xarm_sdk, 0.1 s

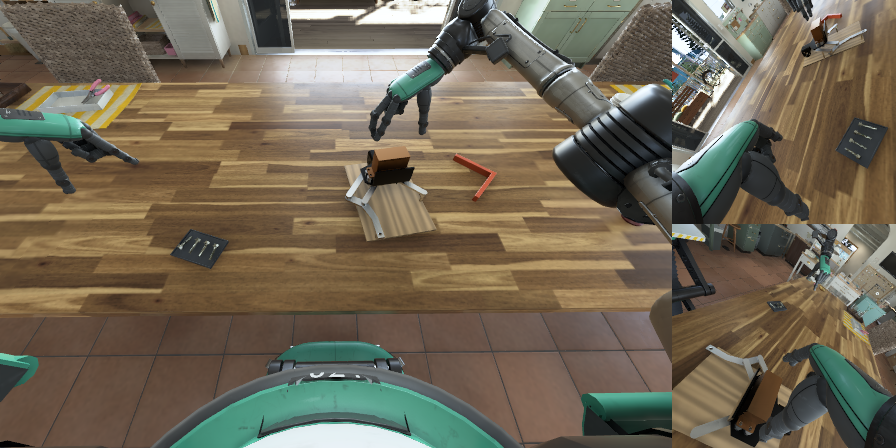R 596 -154 189, -11 1 -99, -18 98 3, 96, tips 15 -10 124, 23 103 125, 7 104 125, -10 40 66, -21 39 60. L 468 453 193, 0 1 -100, -71 71 1, 70, tips 15 12 123, 16 -101 125, 6 -44 74, -10 -41 66, -21 -39 59. Base. Head -1 49. Camera 137 -1 507, 54 -1 -84, -1 -100 0
right.set_servo_cartesian([595.7, -154.0, 189.4, 178.0, -6.0, -169.6])
right.set_gripper_position(850)
right.move_thumb(15.4, -10.3, 123.5)
right.move_index(23.1, 102.9, 125.3)
right.move_middle(6.6, 104.4, 125.4)
right.move_ring(-9.8, 40.1, 65.6)
right.move_little(-21.0, 39.1, 59.5)
left.set_servo_cartesian([467.8, 452.6, 192.7, 179.6, 0.1, -134.9])
left.set_gripper_position(616)
left.move_thumb(14.8, 12.3, 123.0)
left.move_index(15.7, -101.0, 125.2)
left.move_middle(6.1, -43.6, 74.3)
left.move_ring(-10.4, -40.7, 65.8)
left.move_little(-21.2, -38.5, 59.1)
base.move(0.0, 0.0, 0.0)
head.move(-0.7, 48.9)

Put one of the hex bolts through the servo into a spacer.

right.set_servo_cartesian([595.7, -154.0, 189.3, 178.0, -6.0, -169.5])
right.move_thumb(15.4, -10.8, 122.9)
right.move_index(23.3, 105.4, 124.9)
right.move_middle(6.4, 104.8, 125.4)
right.move_ring(-9.8, 40.3, 65.0)
right.move_little(-21.0, 39.3, 59.5)
left.set_servo_cartesian([467.7, 452.7, 192.7, 179.6, 0.2, -134.9])
left.set_gripper_position(615)
left.move_thumb(14.9, 11.9, 123.2)
left.move_index(16.2, -105.2, 123.7)
left.move_middle(6.2, -43.7, 74.8)
left.move_ring(-10.4, -40.7, 65.9)
left.move_little(-20.8, -38.7, 58.6)
base.move(0.0, -7.2, 0.0)
